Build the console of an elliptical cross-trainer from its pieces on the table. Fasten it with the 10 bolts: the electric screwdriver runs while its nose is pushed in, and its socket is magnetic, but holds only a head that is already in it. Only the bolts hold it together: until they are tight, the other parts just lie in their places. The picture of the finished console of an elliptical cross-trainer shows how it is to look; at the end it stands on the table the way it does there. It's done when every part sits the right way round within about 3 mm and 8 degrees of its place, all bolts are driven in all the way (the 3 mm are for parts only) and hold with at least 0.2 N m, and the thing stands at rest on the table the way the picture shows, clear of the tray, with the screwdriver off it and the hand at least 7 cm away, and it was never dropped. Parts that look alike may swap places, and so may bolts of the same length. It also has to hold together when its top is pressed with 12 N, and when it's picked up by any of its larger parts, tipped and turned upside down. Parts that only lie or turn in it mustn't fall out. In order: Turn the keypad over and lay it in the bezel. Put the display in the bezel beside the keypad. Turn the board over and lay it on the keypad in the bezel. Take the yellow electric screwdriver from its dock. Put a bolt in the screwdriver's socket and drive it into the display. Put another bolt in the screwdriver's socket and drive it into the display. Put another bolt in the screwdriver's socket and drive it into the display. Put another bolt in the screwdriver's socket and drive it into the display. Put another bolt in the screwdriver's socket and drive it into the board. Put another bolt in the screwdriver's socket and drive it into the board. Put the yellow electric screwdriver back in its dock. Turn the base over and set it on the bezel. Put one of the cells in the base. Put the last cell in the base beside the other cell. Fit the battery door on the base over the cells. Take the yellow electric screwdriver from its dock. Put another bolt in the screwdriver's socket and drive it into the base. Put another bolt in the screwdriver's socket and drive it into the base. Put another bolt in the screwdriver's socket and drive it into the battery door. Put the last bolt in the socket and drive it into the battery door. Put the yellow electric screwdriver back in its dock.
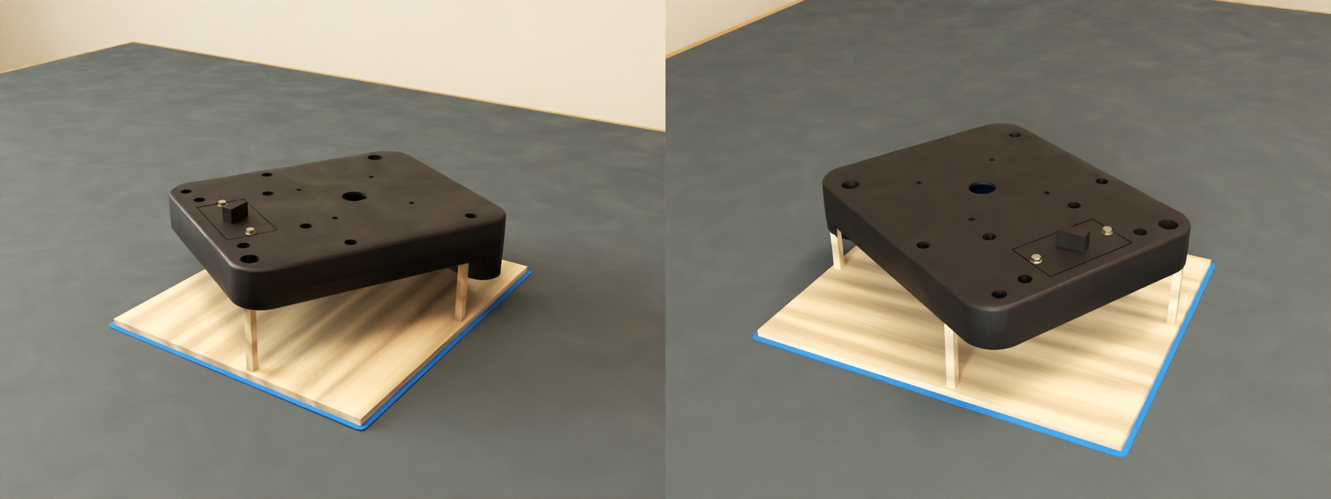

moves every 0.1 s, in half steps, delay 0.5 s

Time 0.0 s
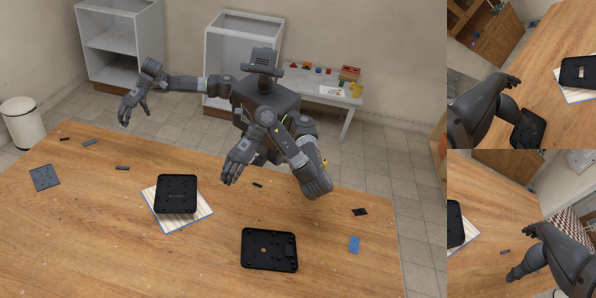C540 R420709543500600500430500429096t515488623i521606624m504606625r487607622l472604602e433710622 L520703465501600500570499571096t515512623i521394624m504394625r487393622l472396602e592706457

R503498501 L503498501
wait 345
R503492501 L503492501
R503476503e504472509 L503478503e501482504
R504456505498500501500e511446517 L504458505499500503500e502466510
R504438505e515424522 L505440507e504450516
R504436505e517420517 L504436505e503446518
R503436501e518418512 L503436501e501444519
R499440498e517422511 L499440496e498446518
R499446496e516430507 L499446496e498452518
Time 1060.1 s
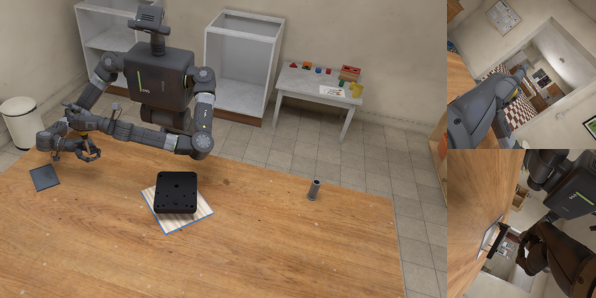C540 R379745516576520438563500578000t518540606i519551608m507545563r490543556l478542551e333748599 L367687527437490577576512564000t566405580i522453582m505457580r489460577l471451577e489720515

hold
hold
hold
hold
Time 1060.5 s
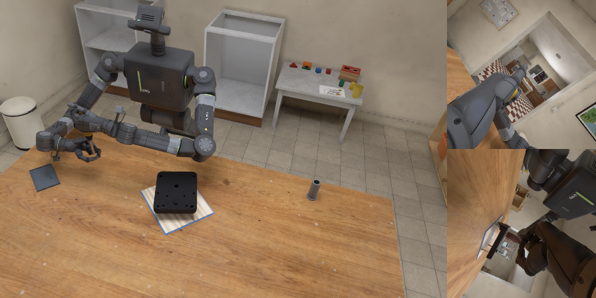C540 R379745516576520438563500578000t518540606i519551608m507545563r490543556l478542551e333748599 L369689529440490580579511561000t566405580i522453582m505457579r489460577l471451577e490723516

Rt504521485
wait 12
R502496501
R501490502
R501484502
R501482504
R501486504
R501488504
R502492501
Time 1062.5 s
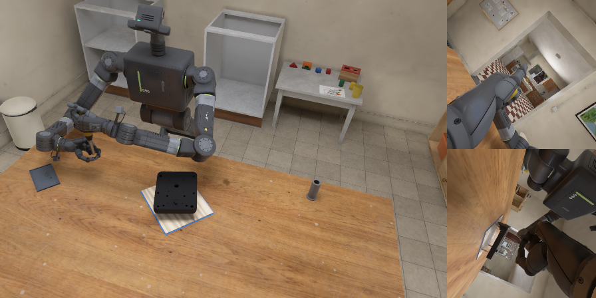C540 R379745516576520438563500578000t518540607i519551608m507545563r490543556l478542551e333748599 L369689529440490580579511561000t566405580i522453582m505457579r489460577l471451577e490723517

R504492501
R504494501
R502492501
hold
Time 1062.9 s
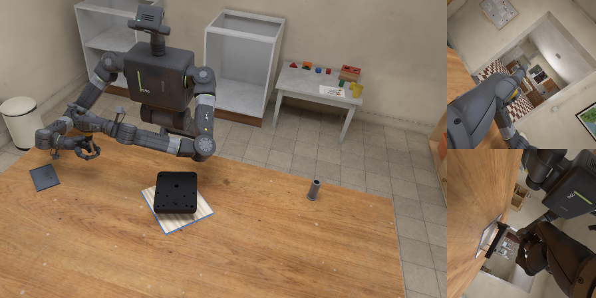C540 R378743516576520438563500578000t518540607i519551608m507545563r490543556l478542551e332747599 L369689529440490580579511561000t566405580i522453582m505457579r489460577l471451577e490723517

R502494501
R502494501
hold
R501494502
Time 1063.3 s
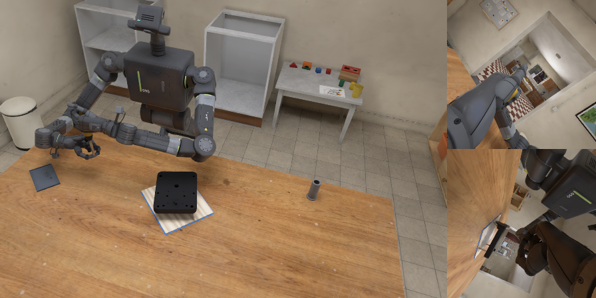C540 R379742516576520438563500578000t518540607i519551608m507545563r490543556l478542551e332747599 L369689529440489580579511561000t566405580i522453582m505457579r489460577l471451577e490723517

R502494501
hold
hold
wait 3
R501496502
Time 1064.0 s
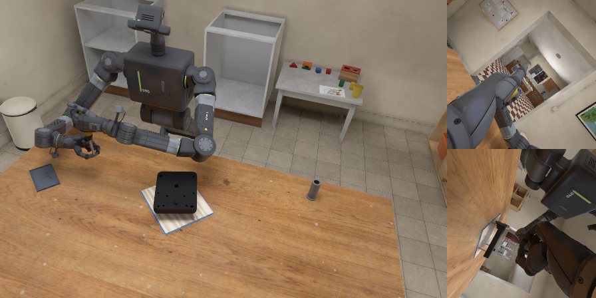C540 R379741516576520438563500578000t518540607i519551608m507545563r490543556l478542551e332747599 L369689529440490580579511561000t566405580i522453582m505457579r489460577l471451577e490722516

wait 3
R502496499500496500500
R502498499498492501500
R502498499498488501500
R501496502501488502500
R501496504
R502496506500504500500
R501496504500514500500 Li500501496
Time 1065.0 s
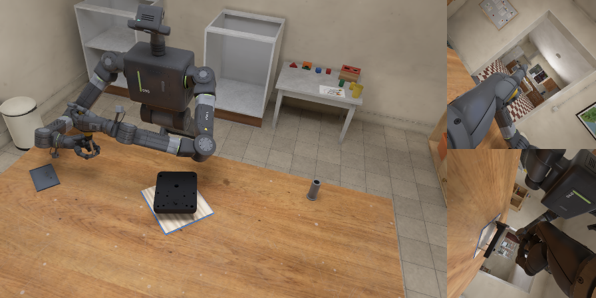C540 R379741516577519439562500579000t518540607i519551608m507545563r490543556l478542551e332747598 L369689529440490580579512560000t566405580i522453582m505457579r489460577l471451577e490723516

R501496502500522500500
R501496502500522500500
R501498502500518500500
R500498500500508500500
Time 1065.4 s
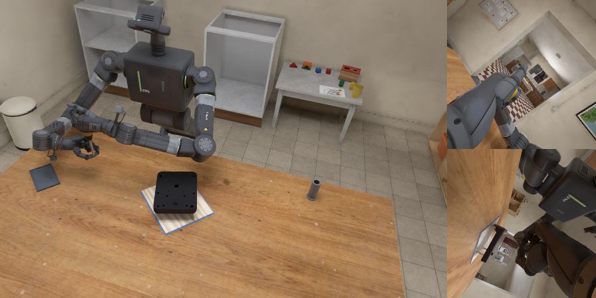C540 R379741516580520444557500582000t518540607i519551608m507545563r490543556l478542551e332746596 L369689529440490580579511560000t566405580i522453582m505457579r489460577l471451577e490723516

R502498499500496500500
R502498499501488502500 Lm500500495
R502498501501488502500
R502498501500490500500
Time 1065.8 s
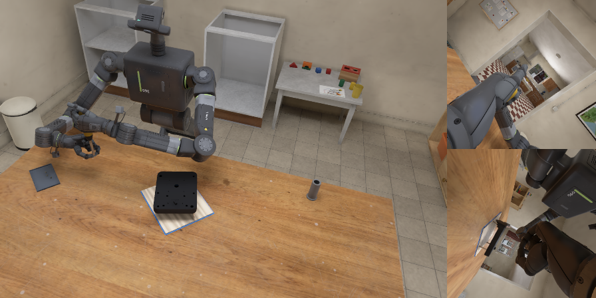C540 R378741516573519434567500574000t518540607i519551608m507545563r490543556l478542551e332748602 L369689529440490580579511561000t566405580i522454582m505457579r489460577l471451577e490723517

Li500501496
Lr500500496
R502500501
hold
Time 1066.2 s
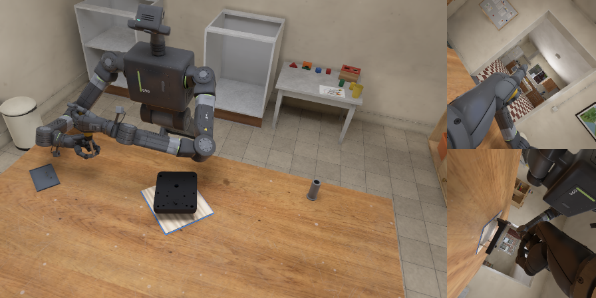C540 R378741516574520436565500576000t518540607i519551608m507545563r490543556l478542551e332747600 L369689529440490580579512561000t566405580i522454582m505458579r489460577l471451577e490723517

hold
hold
hold
hold
hold
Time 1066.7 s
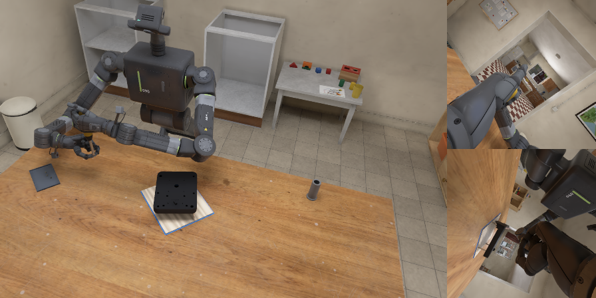C540 R378741516576519438563500578000t518540607i519551608m507545563r490543556l478542551e332747599 L369689529440489580579512561000t566405580i521454582m505458579r489460577l471451577e490723517

hold
hold
Lr500500496
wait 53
R502498501
R502496501e494494502
Rt502512492i503488492
Rt500501499i500499499
Rt500499500i500501500
Rt500498500i500502500
Rt500497500i500502500
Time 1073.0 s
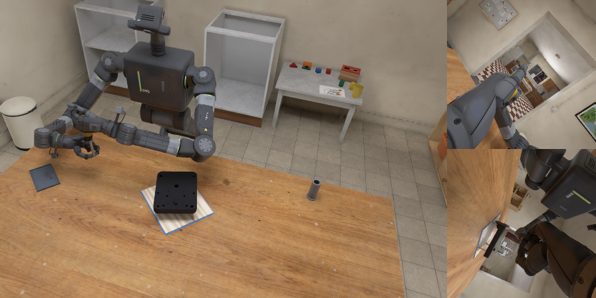C540 R378741516576519438563500578000t518540607i519551608m507545563r490543556l478542551e332747599 L369689529440489580579512561000t566405580i521454582m505458579r489460577l471451577e490723517

Rt500497500i500503500
Rt500494501i499508500m500499504r500498502l500499501 Li500501496
Rt500496500m500499507r500498506l501498505
Rt500498500m500499507r500500505l501499504 Ll500501499
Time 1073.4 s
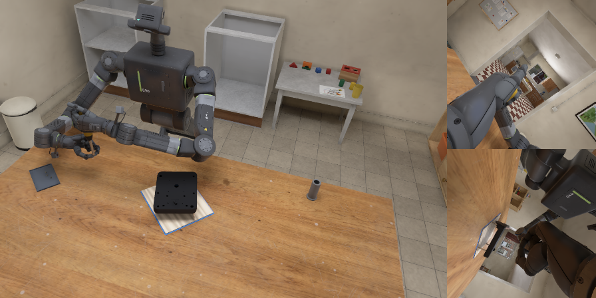C540 R378741516576520438563500578000t518539607i519553609m507545563r490543556l478542551e332746599 L369689529440489580579512560000t566405580i521454582m505458579r489460577l471451577e490723517

Ri500501499m499500506r500500503l501498504
Rm499500504r500500502l501498503
Rr500500502 Lr500500496l500501498
R501504502m500500502r500500502l500500502 L504492501
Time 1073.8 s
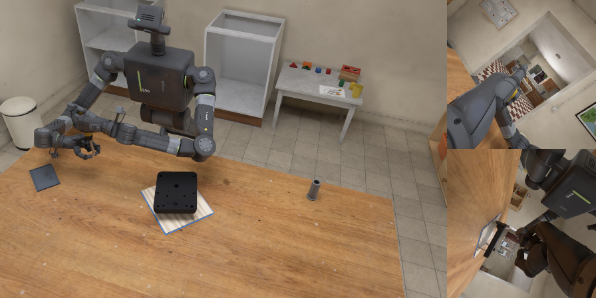C540 R378741516576519438563500578004t518533607i518560608m507544567r490541559l478541553e332746599 L369689529440489580579511561000t566405580i521454582m505458579r489460577l471451577e490723517

R497514505r500500502 L504480501
R489518514504502501500r500500502 L517474495498498501500
R482508524511502503500l500500501 L543480483501496502500i500501496m500500495r500500496
R492498521524504505500r500499501 L572492467503492503500
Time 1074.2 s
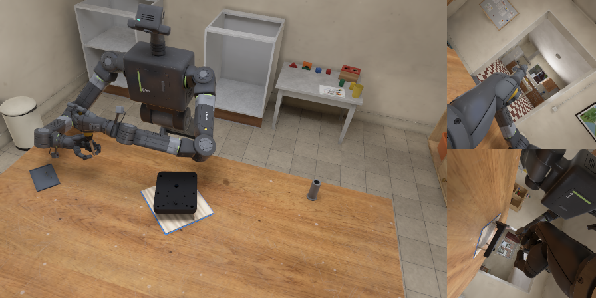C540 R378741516576519438563500578004t518533607i518561608m506543573r490541563l479538557e332746599 L369689529440490580579511561000t566405580i521454582m505458579r489460577l471452577e490723517

R523496502542506509500r500499501 L592502457504490505500
R553498481553508510500 L602506450504488507500
R566496470556510513500 L600508450504490505500i500501496r500500496e578530538
R568498470556512515500 L599506453502490506500
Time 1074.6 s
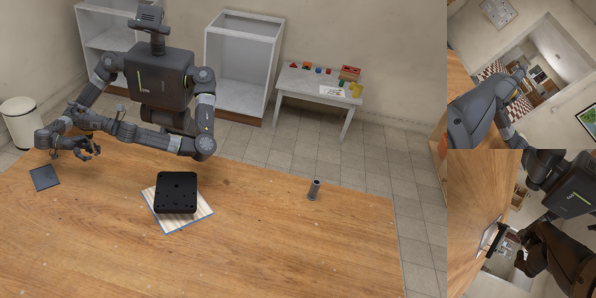C540 R376744518576522438564498577004t518533607i518561608m506543574r490541565l479539559e331747601 L372686527439489579578512562000t566405580i521454582m505458579r489460576l471452576e493721516

R568496470554514515500 L597504455501490504500e571518538
R572498469555514517500 L600506456501488504500i500501496m501500495r500500496
R574498468553516518500 L600506456501488502500e570508540
R576500468552520520500 L600508456501488502500
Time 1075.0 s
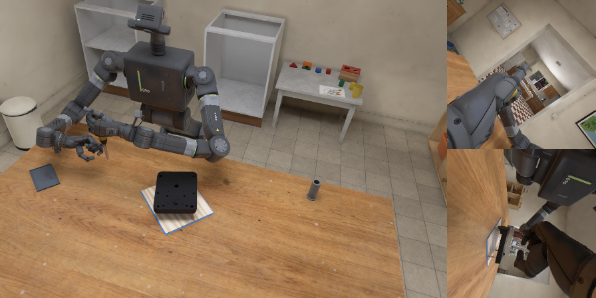C540 R383745516571545445568478570004t518533607i518561608m506543574r490540566l479538559e330745596 L390687518434484573572512568000t566405580i521455581m505458579r489461576l471452576e508727522

R577502465550522523500 L599508455501490502500i500501496m500500495r500500496
R579502464547526526500 L599510453501488502500e544516545
R579502463543528527500 L595510454498488501500
R581502462541532528500 L595512454498488499500m500500495r500500495l500501499e529518542
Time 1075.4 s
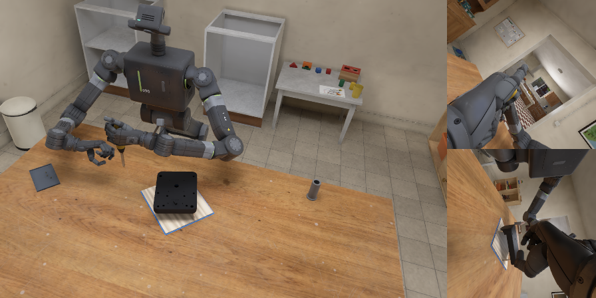C540 R396746510560570461577464553004t518533607i518561608m506543574r490540566l479538559e334741584 L409689508428481567566513574000t567405580i521455581m505459578r489461576l471452576e522731530

R584502461539536526500 L595510456497488497500
R585504463533540528500 L593510456499490496500
R587506464529544527500 L595508454497490497500i501501496m500500495l500501498e522502525
R587504464524546526500 L597508453497490497500
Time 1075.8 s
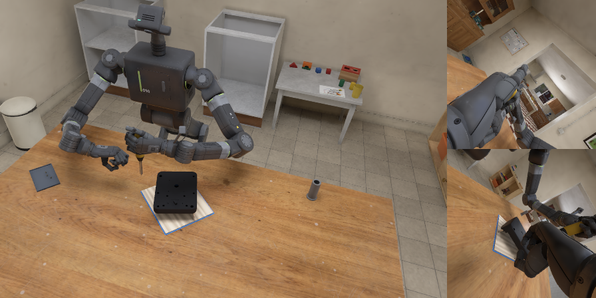C540 R410748504541588478590465527004t518533607i518561608m506543574r490540566l479538559e341737571 L427691499423480561560513579000t567405580i521455581m505459578r489461576l471452576e532733539

R589506464519550524500 L597506453496488495500
R589506464512550521500 L593504456496490493500i500501496m500500495e514494511
R587508469506550519500e564460463 L585506463496490493500
R571514473502542514500e547458468 L568514470496494495500
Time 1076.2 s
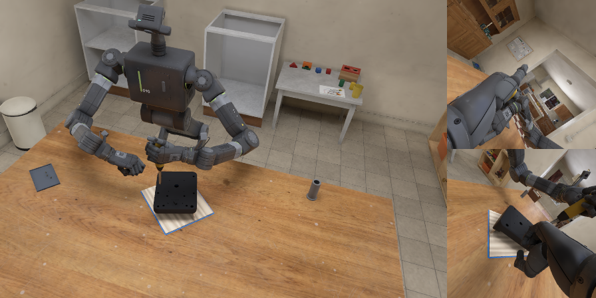C540 R426749497520598493598479496004t518533607i518561608m506543574r490540566l479538559e352730558 L446694489418482555554513584000t567405580i522455580m505459577r489462575l471453576e538733545

R549530482498530509500e529468479 L548526480497496497500i500501496
R526540490499518504500e516484489 L526534490499498496500m500500495r500500495
R510536497 L510532497
R500522500e499498498 L501522502
